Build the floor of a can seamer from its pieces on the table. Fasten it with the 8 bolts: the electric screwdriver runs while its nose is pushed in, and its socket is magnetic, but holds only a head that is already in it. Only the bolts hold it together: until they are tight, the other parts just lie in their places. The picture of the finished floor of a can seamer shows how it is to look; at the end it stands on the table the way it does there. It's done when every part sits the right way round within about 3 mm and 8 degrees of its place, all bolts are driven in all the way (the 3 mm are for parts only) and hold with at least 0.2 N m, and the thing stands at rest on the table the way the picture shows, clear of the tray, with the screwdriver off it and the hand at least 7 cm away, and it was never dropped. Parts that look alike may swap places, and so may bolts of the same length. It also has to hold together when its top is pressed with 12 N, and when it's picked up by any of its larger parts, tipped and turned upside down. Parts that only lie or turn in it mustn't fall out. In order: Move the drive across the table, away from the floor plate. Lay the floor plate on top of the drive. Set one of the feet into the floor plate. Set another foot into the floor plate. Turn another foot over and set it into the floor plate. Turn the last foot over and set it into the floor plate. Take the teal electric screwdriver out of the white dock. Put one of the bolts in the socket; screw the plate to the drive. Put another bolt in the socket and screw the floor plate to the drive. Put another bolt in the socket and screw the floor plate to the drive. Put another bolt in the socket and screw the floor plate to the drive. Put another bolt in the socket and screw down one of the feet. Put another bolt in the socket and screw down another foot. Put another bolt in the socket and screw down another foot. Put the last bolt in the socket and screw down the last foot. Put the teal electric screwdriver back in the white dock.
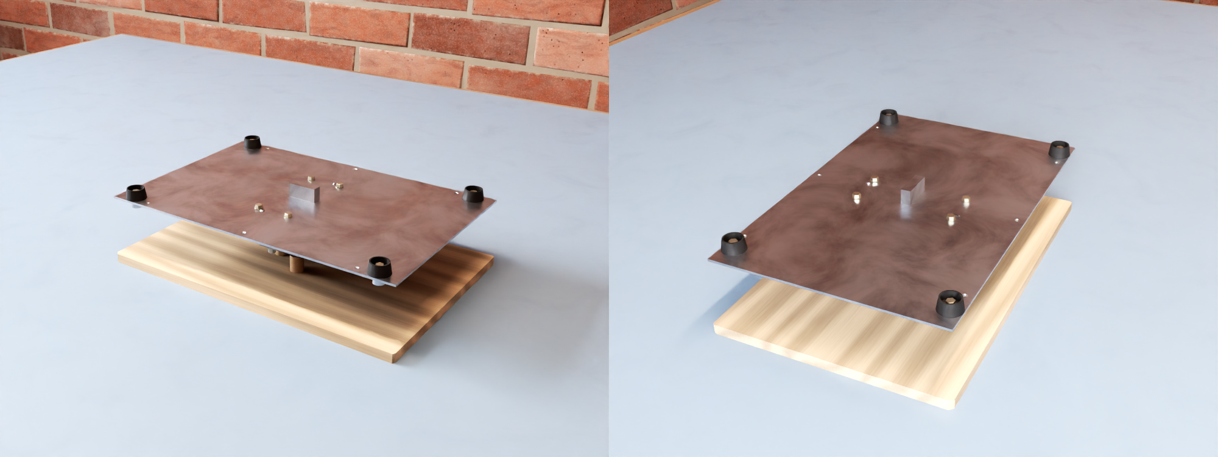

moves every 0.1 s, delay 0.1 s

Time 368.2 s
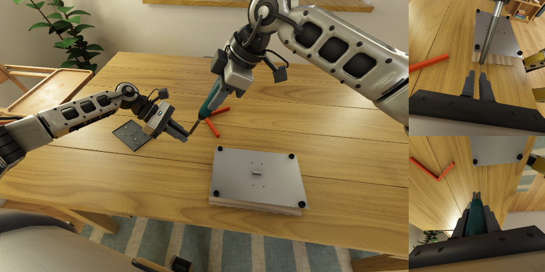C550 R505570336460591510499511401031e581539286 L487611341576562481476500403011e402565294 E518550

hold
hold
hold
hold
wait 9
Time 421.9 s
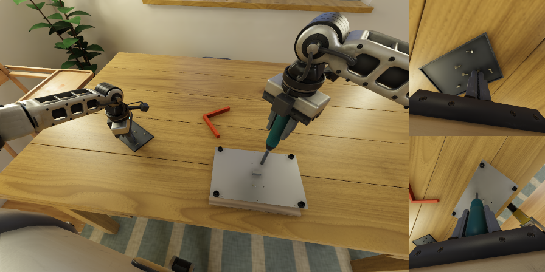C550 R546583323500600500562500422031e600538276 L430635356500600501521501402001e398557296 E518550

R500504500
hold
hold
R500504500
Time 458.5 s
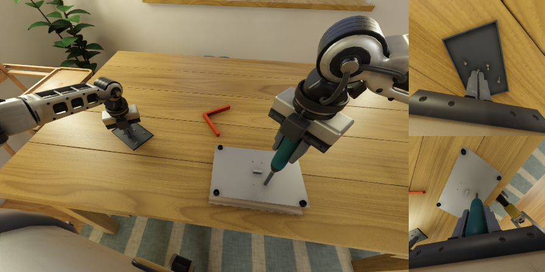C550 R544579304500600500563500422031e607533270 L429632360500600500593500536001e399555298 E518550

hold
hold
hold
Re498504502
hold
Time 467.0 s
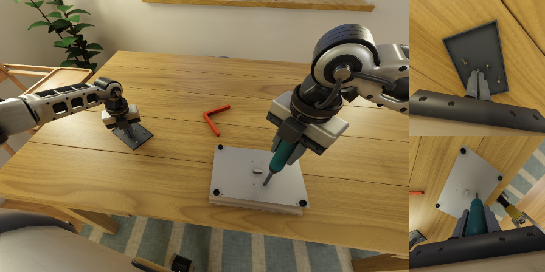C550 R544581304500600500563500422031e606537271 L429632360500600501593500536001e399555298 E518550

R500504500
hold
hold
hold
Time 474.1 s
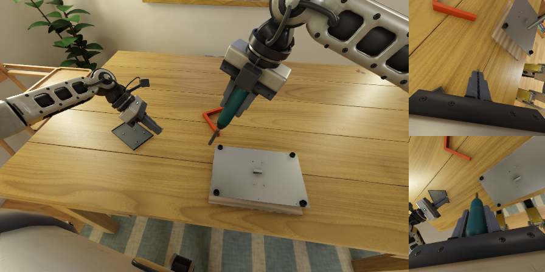C550 R512567329468594508584532456031e585534285 L466611347566574484504475403001e397557293 E518550

R479503517505493506500 L528494490519521481500
R486507510504495504500 L535498488511512489500
R493508504503497503500 L537501487504505496500
L530502490
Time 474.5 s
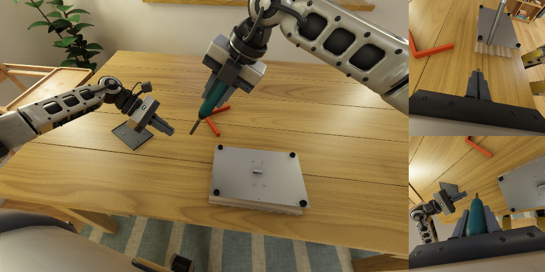C550 R504569335460591510585541466031e581537286 L479609343576562481476499403001e400563293 E518550

L520502494501500500500
L510501498
hold
hold
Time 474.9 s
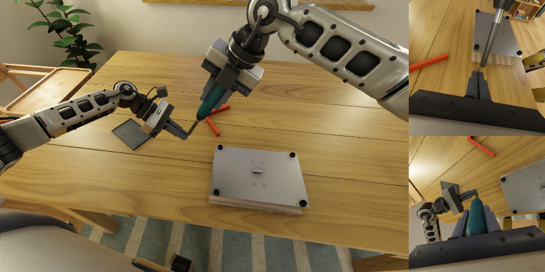C550 R504570335459591511585542467031e581537286 L487609341576562481476500403001e402564294 E518550

R500499500500499500500
hold
hold
hold
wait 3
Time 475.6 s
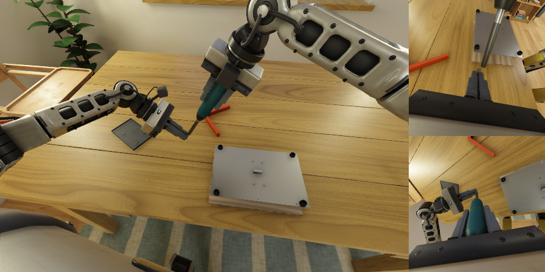C550 R504570335459591510585542468031e581537286 L486610341576562481476500403001e402564294 E518550

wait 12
R500500502501497500500
R500502504504491499500
R500503504509481498500
R501502502515469497500 L500499500
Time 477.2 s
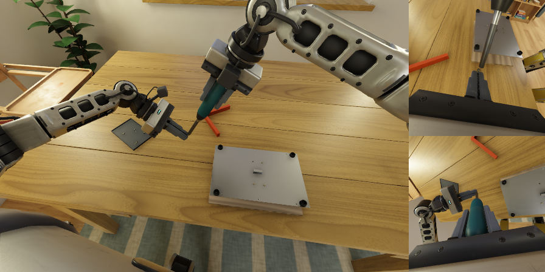C550 R504571337459591510589542483031e580537286 L486610341576562481476500403001e402564294 E518550

R500500501517464496500
R498500501513471496500
R498501501508481498500
R498501500504491499500
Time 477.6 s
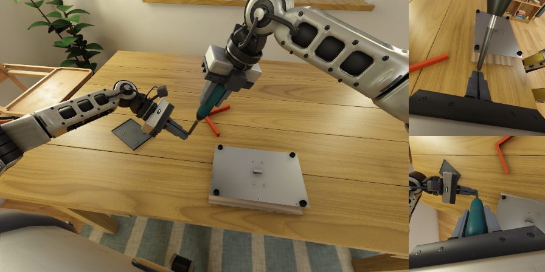C550 R503571337460591510589537527031e580537286 L486609341576562481476500403001e402564294 E518550

hold
hold
R500499500
hold
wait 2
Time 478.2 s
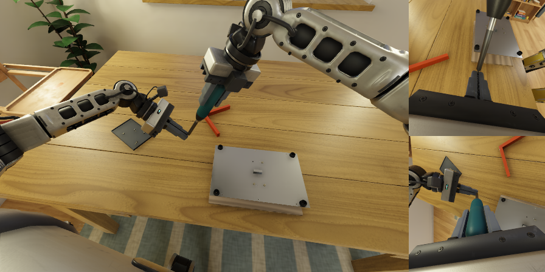C550 R503571337459591510588536532031e580537287 L486609341576562481476500403001e402564294 E518550

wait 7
R500500500
R500501500
R501502500499503501500
R502502500496510502500
R502501499494515502500
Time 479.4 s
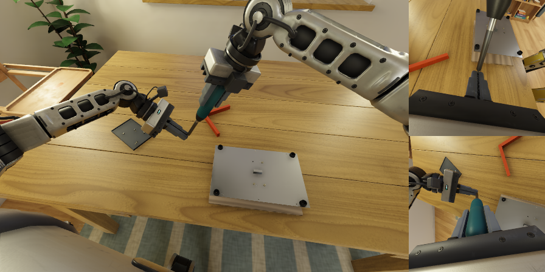C550 R503572337459590510589538525031e580538286 L486609341576562481476500403001e402564294 E518550

R500499499493516501500
R499499499492517501500
R499499499492517502500 L499500500
R499498501492516502500
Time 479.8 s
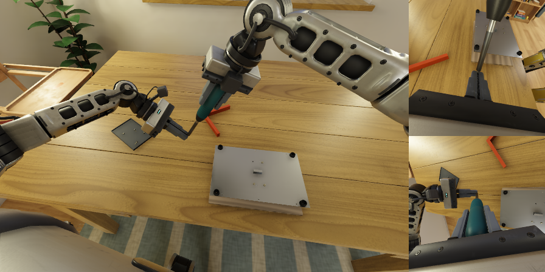C550 R503572337459591511591541501031e580538286 L487609341576562481476500403001e402564294 E518550

R500498502492516502500
R501499502492517502500
R502500500493517502500
R502500500493517502500
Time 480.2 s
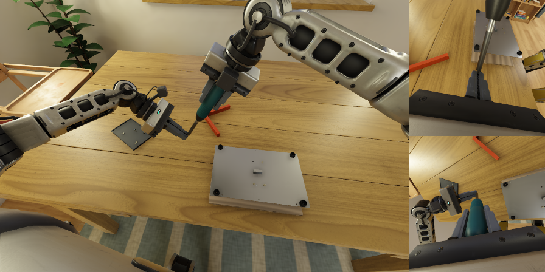C550 R503572337459591510586542470031e580538286 L486609341576562481476500403001e402564294 E518550

R501500499493517502500
R500499499491522502500
R500499498487531503500
R500499499483539504500
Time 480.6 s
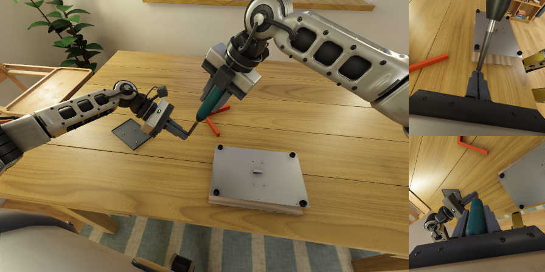C550 R503572337459591511568538437031e580538286 L486609341576562481476500403001e402564294 E518550

R500500500481542505500
R500499500481542505500
R500499500481542505500
R500499499482541505500
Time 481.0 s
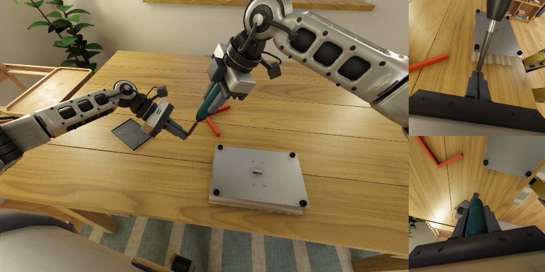C550 R503572337460591510513517402031e580539286 L486609341576562481476500403001e402564294 E518550

hold
R500500500500501500500
R500499501503493499500
R501498500
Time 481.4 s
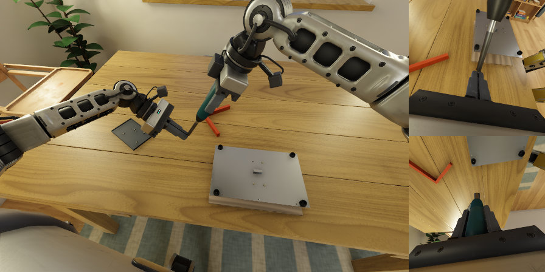C550 R503573337460591510498510401031e580539286 L486609341576562481476500403001e402564294 E518550

R501497500
hold
hold
hold
Re504489500
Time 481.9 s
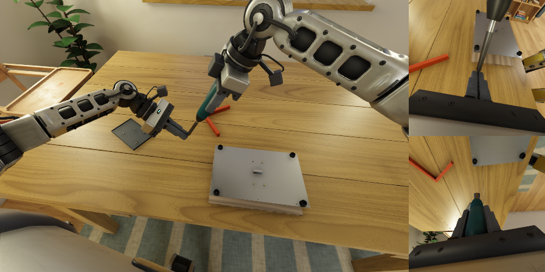C550 R503572337460591510499511401031e580539286 L486609341576562481476500403001e402564294 E518550

hold
hold
hold
hold
hold
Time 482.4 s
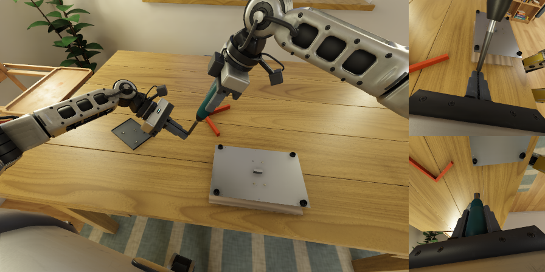C550 R503572337460591510499511401031e581536286 L486609341576562481476500403001e402564294 E518550

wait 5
R500499500
R500500500
L500501499500500500514
L500501499500500500510
hold
hold
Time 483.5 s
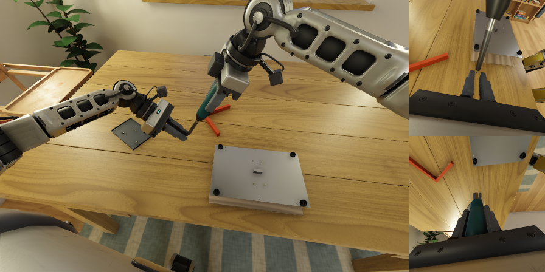C550 R503572337460591511498511401031e581536286 L486609341576562481476500403011e401564294 E518550

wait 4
R501497499
R503493498
R504490498
R504490498
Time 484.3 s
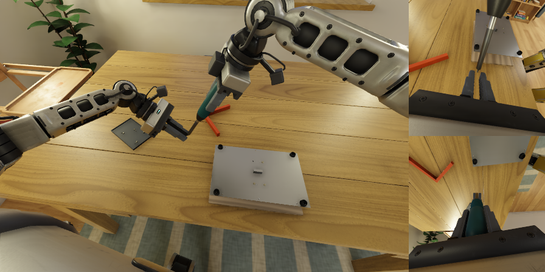C550 R504570336460591511498511401031e582535286 L486609341576562481476500403011e401564294 E518550

R503492499
hold
hold
hold
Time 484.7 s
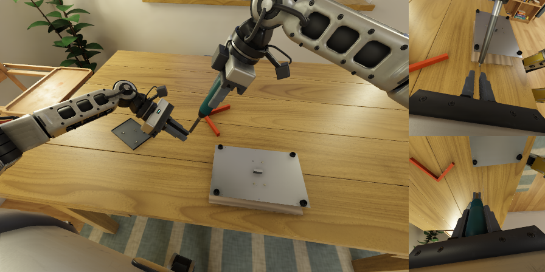C550 R505568336460591510498511401031e582534286 L486609341576562481476500403011e401564294 E518550

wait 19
R501499500 L499500501
R508499498501496497500 L492498503
R518499494502492494500 L483497505500499501503
R529499488503487490500 L470501508496495507500
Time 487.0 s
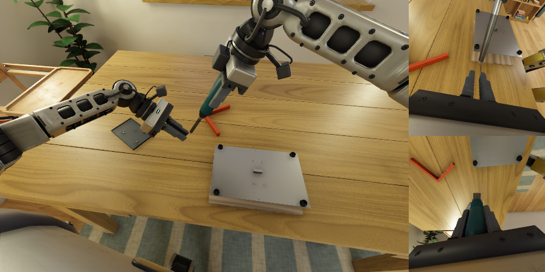C550 R507568335462592510503512401031e584533285 L484609341576562481476500403012e400563293 E518550

R539499483503482487500 L461505510492490514495
R545497481502479485500 L456508509488483521500
R547497481501478484500 L454510506487478526500
R542500484500477484500 L455511506488475528500
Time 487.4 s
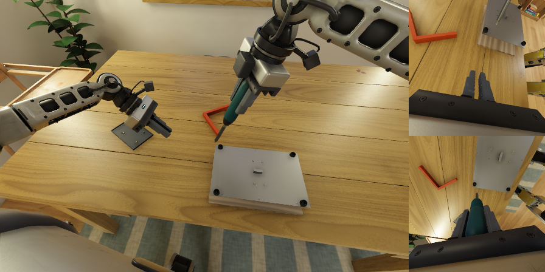C550 R525567328479598506532512406031e593528281 L467611345563576485497483401009e395555292 E518550

R536506486499478485500 L456512506490473528500
R525510492498482489500 L455513506492471527500
R511513496498487492500 L454512506495470526503
R504509498499493496500 L459515506498470525503
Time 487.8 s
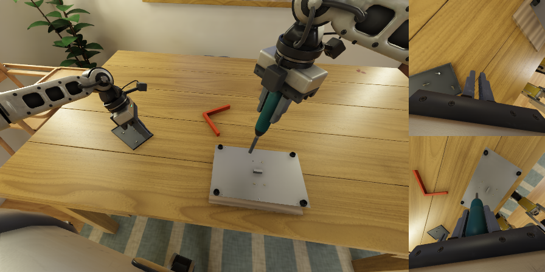C550 R538571324497600500559502420031e595527280 L447616347532594493545478414010e391550291 E518550

L467518505500471523496
L479519503501476518500
L490517503502483512500
L496510502501491507500
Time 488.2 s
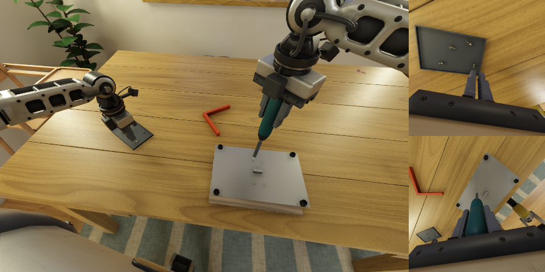C550 R538572323499600500563500422031e595528280 L435624349504600499579496438006e393551292 E518550

L499503500
L500500500
R499499500500500499500
hold
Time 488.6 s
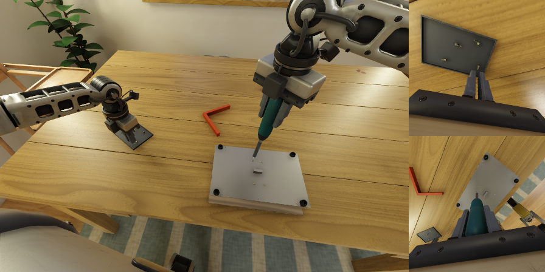C550 R538572323499600500562500422031e595527280 L434626349500600500582500442006e394552293 E518550

hold
hold
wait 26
R500501501 L500502500
R501506501 L500507499
